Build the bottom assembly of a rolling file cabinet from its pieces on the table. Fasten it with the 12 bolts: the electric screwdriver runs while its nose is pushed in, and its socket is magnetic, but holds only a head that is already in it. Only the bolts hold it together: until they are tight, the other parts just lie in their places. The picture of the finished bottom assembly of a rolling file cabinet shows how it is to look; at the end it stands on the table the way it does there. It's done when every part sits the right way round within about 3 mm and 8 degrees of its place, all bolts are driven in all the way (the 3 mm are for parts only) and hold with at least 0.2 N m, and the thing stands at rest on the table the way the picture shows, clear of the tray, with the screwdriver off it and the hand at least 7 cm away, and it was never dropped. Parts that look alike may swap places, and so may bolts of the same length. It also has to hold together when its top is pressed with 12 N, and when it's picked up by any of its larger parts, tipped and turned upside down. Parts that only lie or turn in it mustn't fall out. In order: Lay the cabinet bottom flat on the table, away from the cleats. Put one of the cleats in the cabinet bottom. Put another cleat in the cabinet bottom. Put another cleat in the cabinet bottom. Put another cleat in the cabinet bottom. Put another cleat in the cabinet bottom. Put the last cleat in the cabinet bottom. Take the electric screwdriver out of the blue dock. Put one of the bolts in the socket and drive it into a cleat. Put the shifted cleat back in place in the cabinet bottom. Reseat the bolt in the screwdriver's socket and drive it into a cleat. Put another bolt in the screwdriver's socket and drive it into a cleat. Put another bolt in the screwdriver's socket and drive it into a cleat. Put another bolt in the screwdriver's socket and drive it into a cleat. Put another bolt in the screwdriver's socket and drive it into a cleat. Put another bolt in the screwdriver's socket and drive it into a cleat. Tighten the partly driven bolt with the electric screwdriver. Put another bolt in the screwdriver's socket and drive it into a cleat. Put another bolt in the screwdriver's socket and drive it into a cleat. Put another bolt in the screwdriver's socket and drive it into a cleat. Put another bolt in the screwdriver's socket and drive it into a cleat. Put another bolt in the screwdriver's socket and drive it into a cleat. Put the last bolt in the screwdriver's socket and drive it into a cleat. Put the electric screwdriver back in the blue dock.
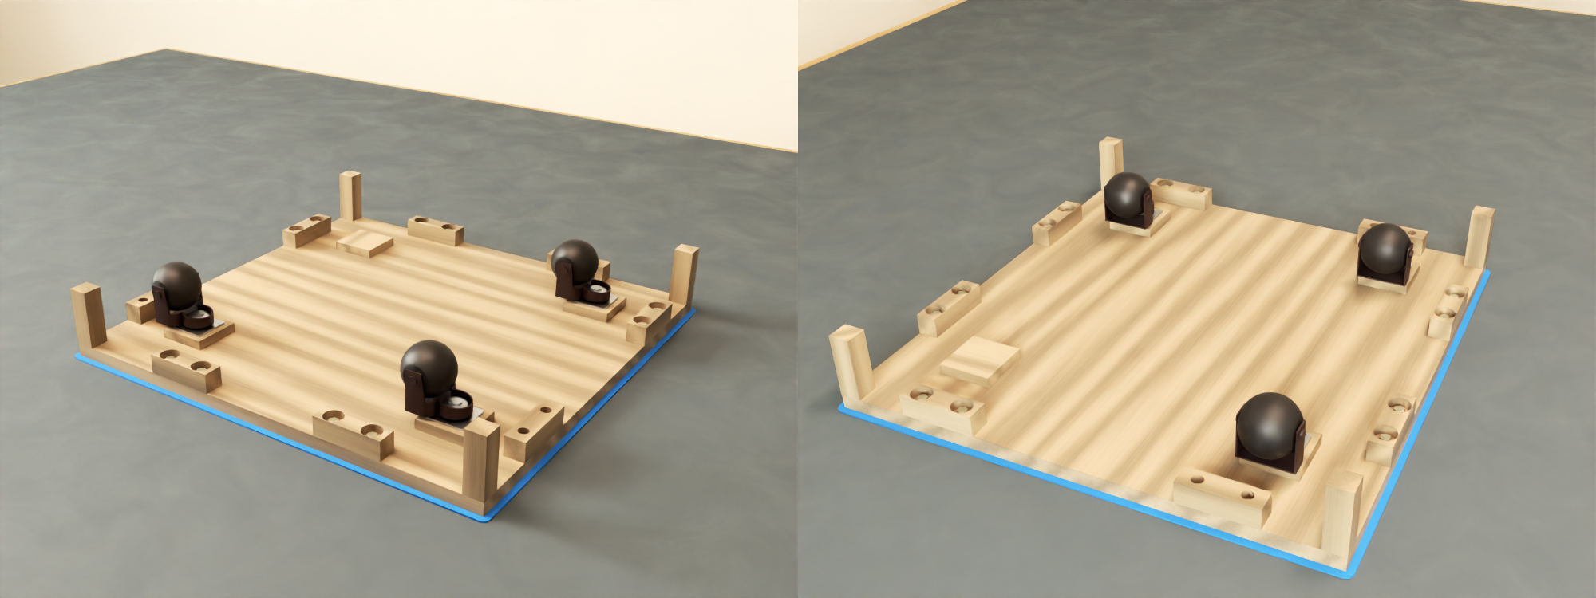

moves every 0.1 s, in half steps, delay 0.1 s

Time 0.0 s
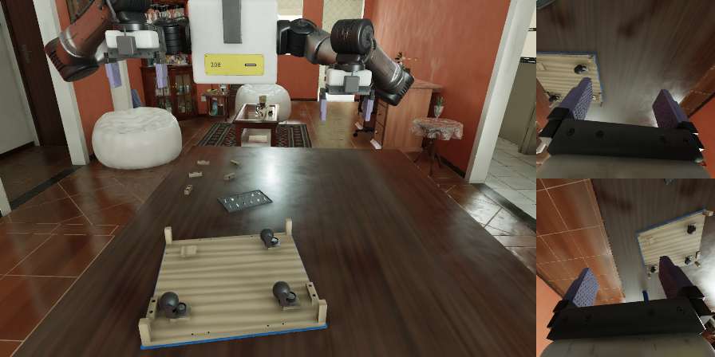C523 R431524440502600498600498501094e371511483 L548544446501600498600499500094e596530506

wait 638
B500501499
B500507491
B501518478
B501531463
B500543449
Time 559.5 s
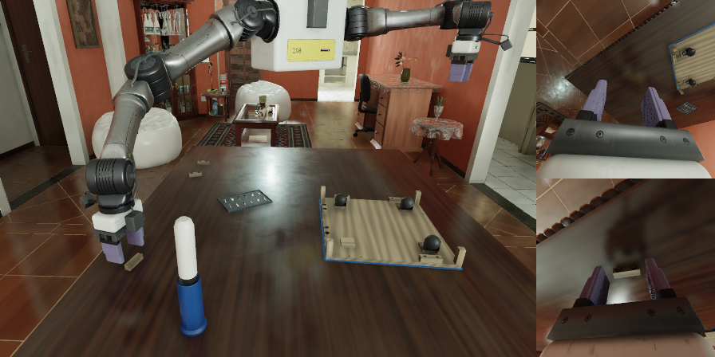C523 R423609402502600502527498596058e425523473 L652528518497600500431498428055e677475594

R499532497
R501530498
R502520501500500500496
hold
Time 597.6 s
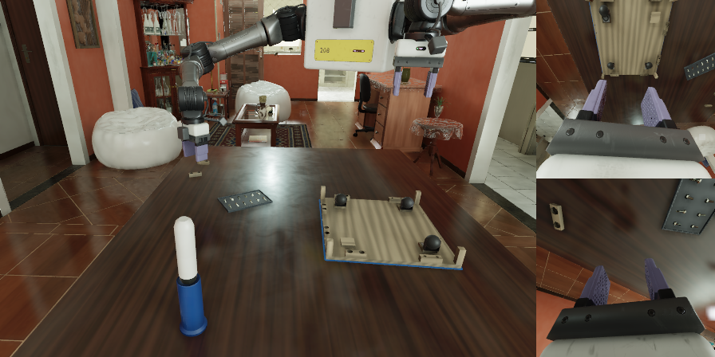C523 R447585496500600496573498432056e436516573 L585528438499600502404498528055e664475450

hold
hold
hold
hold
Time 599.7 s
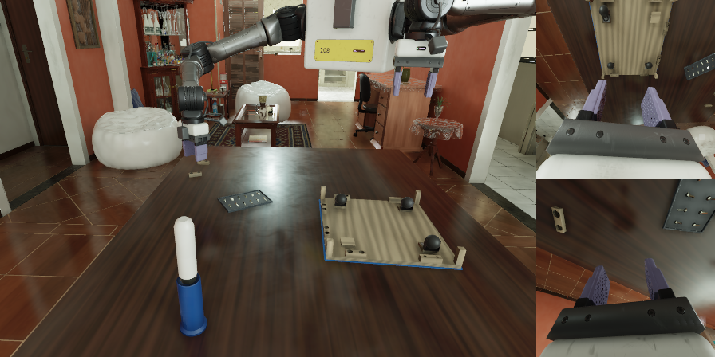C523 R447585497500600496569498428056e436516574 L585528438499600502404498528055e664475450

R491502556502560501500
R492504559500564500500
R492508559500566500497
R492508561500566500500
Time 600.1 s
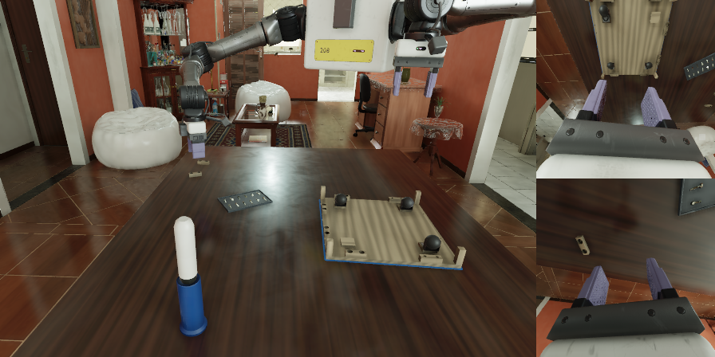C523 R445586507498600497535498406061e434515584 L585528438499600502404498528055e664475450

R492508561500564500500
R492508561501564498500
R491510563501566498500
R491510563500566500500
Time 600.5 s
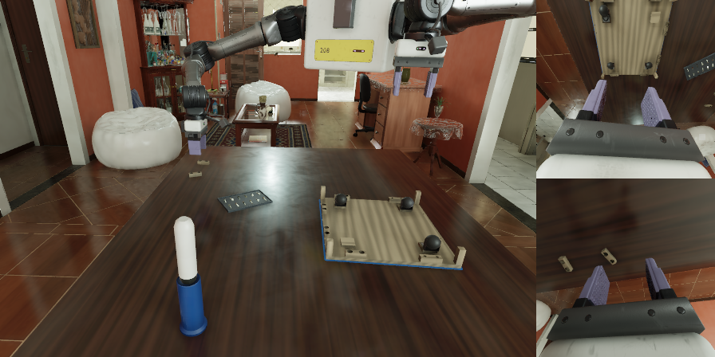C523 R444588519497600498489498401058e434515596 L585528438499600502404498528055e664475450

R493510563500566500500
R492510561500564500500
R490510560500564500500
R489512562500564500500
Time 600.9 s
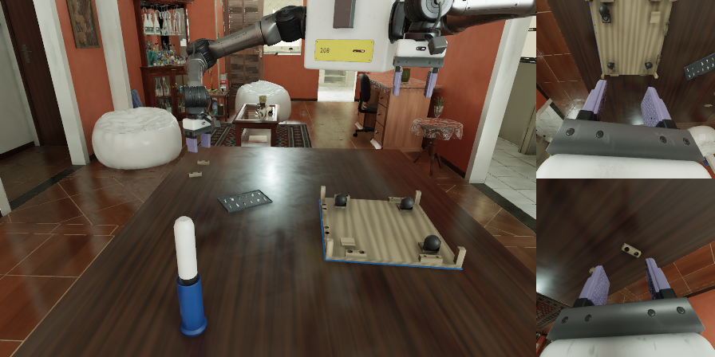C523 R442590531497600500445498416058e434512607 L585528438499600502404498528055e664475450

R491514563500566500500
R491516563500566500500
R492516561500564500500
R491516563500564500500
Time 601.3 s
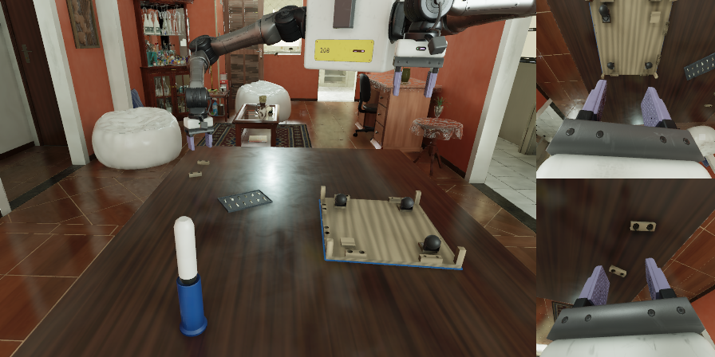C523 R439592543497600501413498450058e435509617 L585528438499600502404498528055e664475450

R491518563500566500500
R491520563500566500500
R493526552500556500500
R495540539500540500500
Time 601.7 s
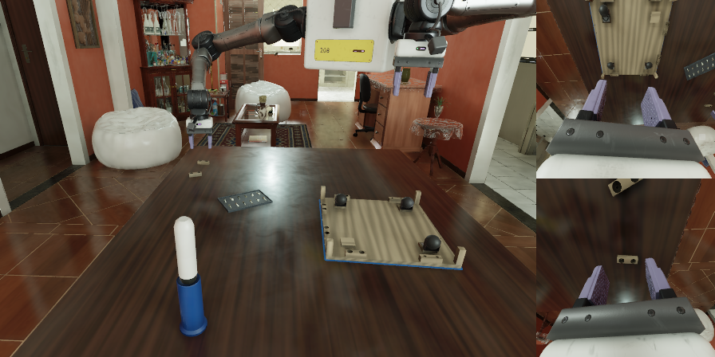C523 R436596556498600502400498494058e436505626 L585528438499600502404498528055e664475450

R499552523500522500500
R503556510e499522485
R501544503500502500500
R501522498
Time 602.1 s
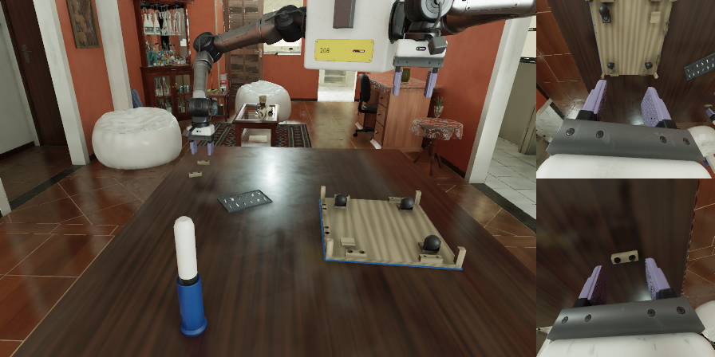C523 R436606562498600502401498514058e437507626 L585528438499600502404498528055e664476450

hold
R500500500
hold
hold
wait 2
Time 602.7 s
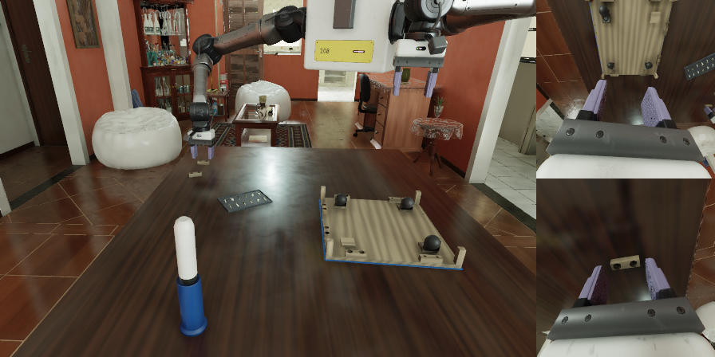C523 R436609562498600502401498514058e437509625 L585528438499600502404498528055e664476450

hold
R500502500500500500503
R500512500
R501526498
R501532498500498500496
R501528498
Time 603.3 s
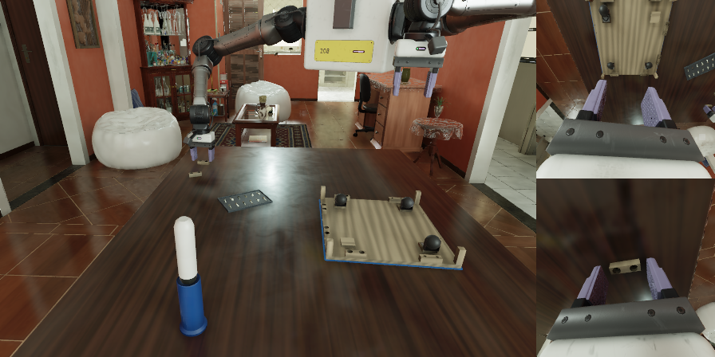C523 R436612562498600502401498514061e437510624 L585528438499600502404498528055e664476450

R500516500500500500500
R502506501500500500506
R500500500
R500500500500500500460
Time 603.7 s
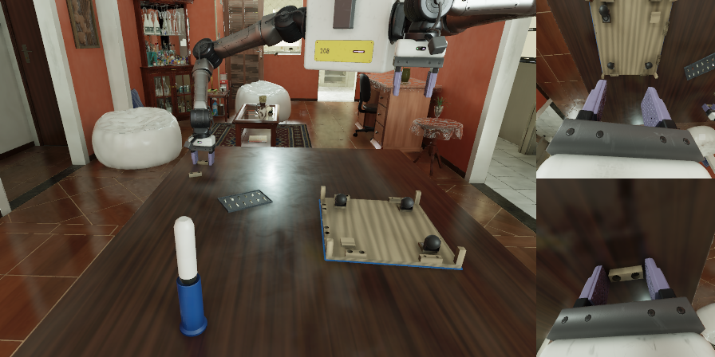C523 R436615561498600502401498513057e437513622 L585528438499600502404498528055e664476450

R500500500500500500460
R500500500500500500460
R500500500500500500490
R500500500500500500490
R500500500500500500490
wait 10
R500496500
R498480499
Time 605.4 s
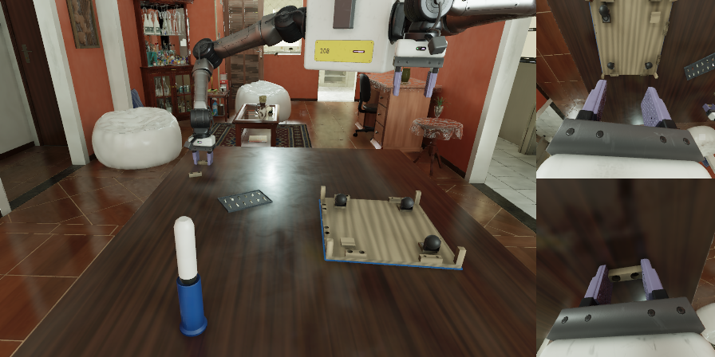C523 R436615561498600502401498513046e437513622 L585528438499600502404498528055e664476450

R498462499
R500442494
R505428485
R512426470
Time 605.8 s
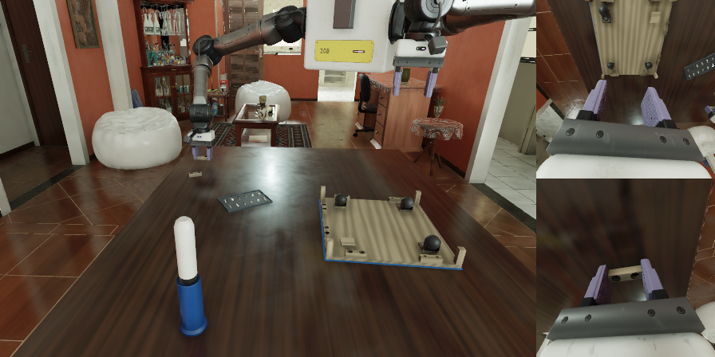C523 R436608561498600502401498513046e437509625 L585528438499600502404498528055e664476450

R518432460
R522438455
R520442454
R514452460
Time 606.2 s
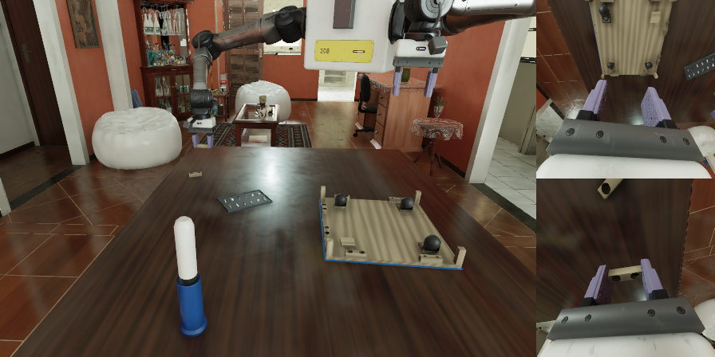C523 R439593554498600502401498513046e436505625 L585528438499600502404498528055e664476450

R509464469
R506480483
hold
hold
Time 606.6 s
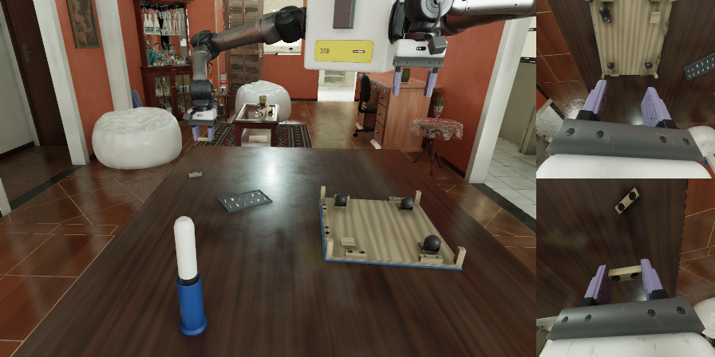C523 R441586547498600502401498513046e435505623 L585528438499600502404498528055e664476450

hold
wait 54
B500500502
B501500508
B501499518
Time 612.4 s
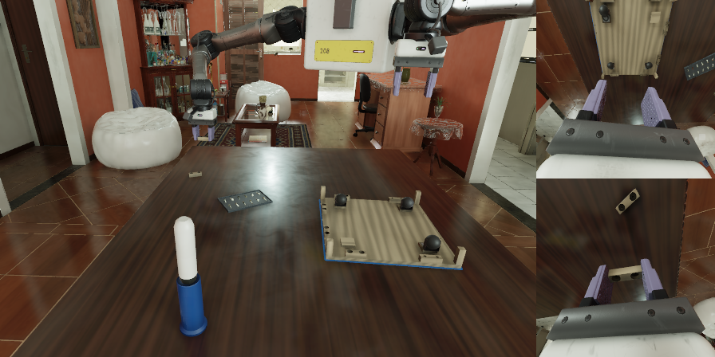C523 R441586547498600502401498513046e435505622 L585528438499600502404498528055e664476450

B501498529
B501497538
B501497547
B502497555
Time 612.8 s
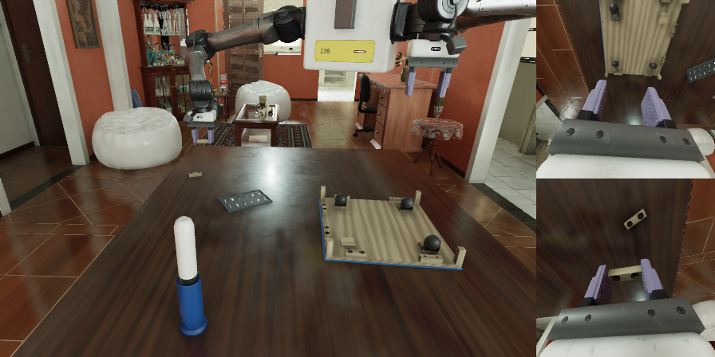C523 R443586537498600502400498505046e431505612 L594528439498600502402498521055e672476456

B502496563
B501495569
B501495575
B502495579
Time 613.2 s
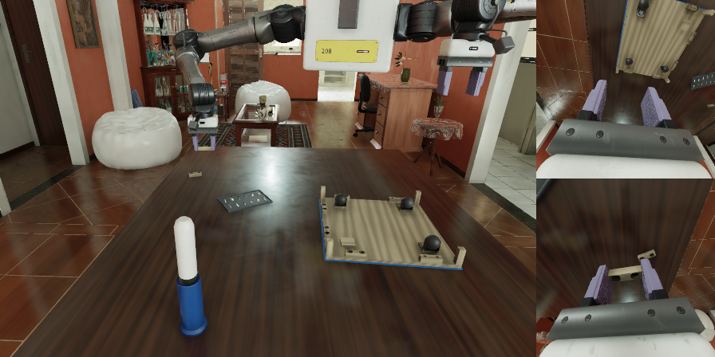C523 R449586514498600502401498488046e425505586 L615528443498600502400498504055e689476475

B502494583
B501493585
B500493586
B500494585
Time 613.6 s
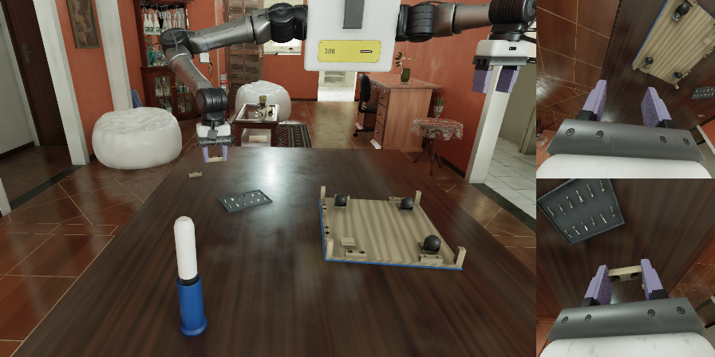C523 R464586487498600501406498465046e423505550 L642528456498600501402498480055e706476504

B500494584
B500494582
B499494578
B499495573
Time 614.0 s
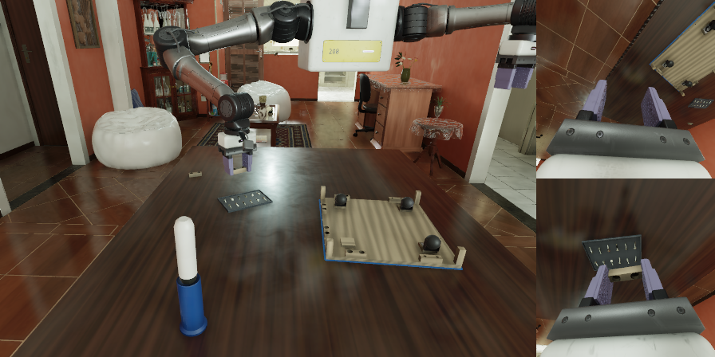C523 R485586463497600501417498444046e430505515 L665528476497600501410498457055e716476538

B499496567
B499496560
B499497552
B499497544
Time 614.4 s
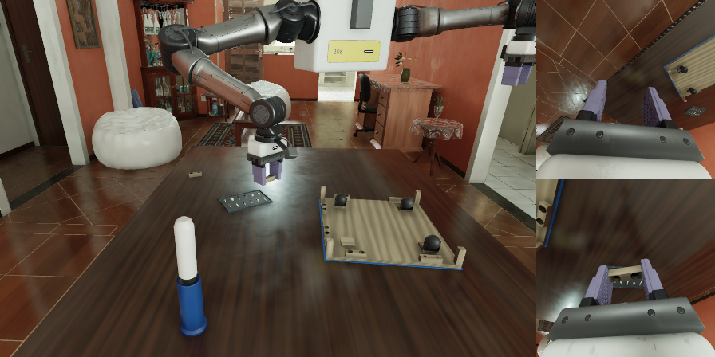C523 R506586449497600500430498429046e442505489 L680528497497600500420498440055e718476567

B499498535
B499499525
B499499515
hold
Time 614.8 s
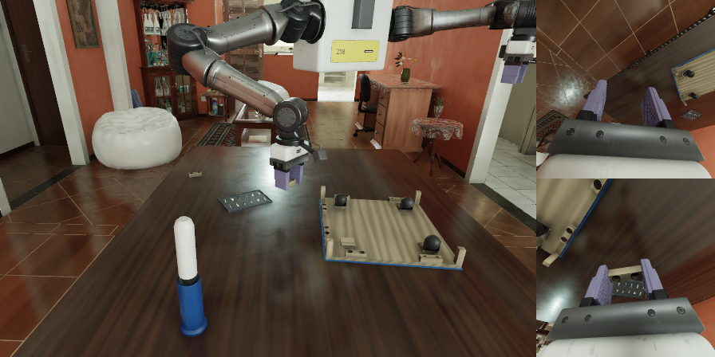C523 R518586443497600500438498422046e451505476 L686528509497600500426498432055e717476583

hold
hold
hold
hold
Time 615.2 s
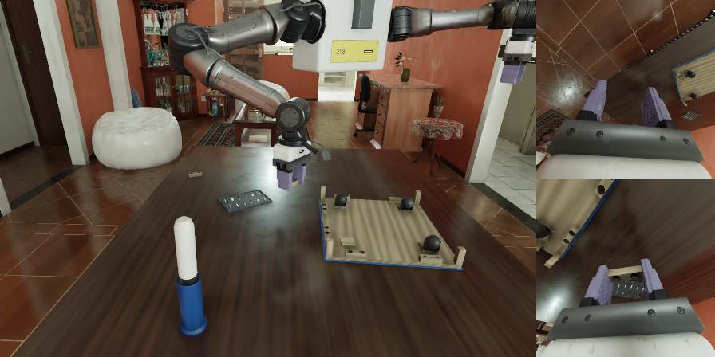C523 R519586442497600500438498421046e452505475 L687528510497600500427498432055e717476584

hold
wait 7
R507500498
R527502496500496500500
R554504491500490500500
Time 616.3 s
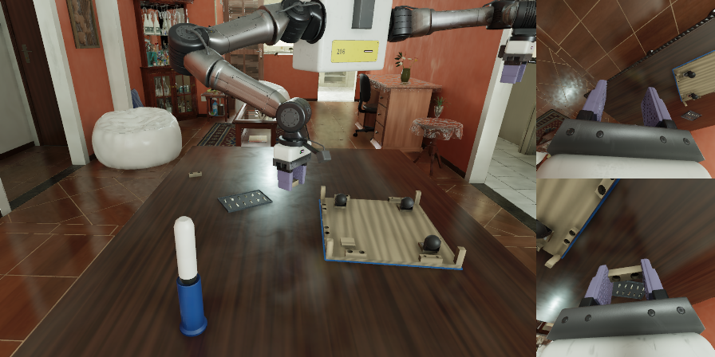C523 R520586442497600500439498421046e452505475 L687528510497600500427498432055e717476584

R582504484500484500500
R599504477500482500500
R606506475500482500500
R606508475500482500500
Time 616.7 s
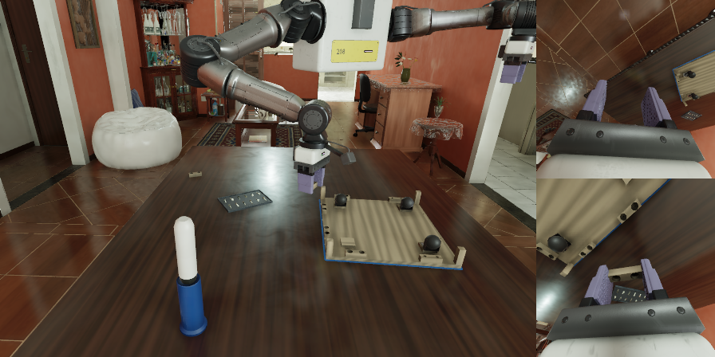C523 R535586439497600500446498416046e462513468 L687528510497600500427498432055e717476584

R606508475498482499500
R605506473498482499500
R605506473500482500500
R607506471500482500500
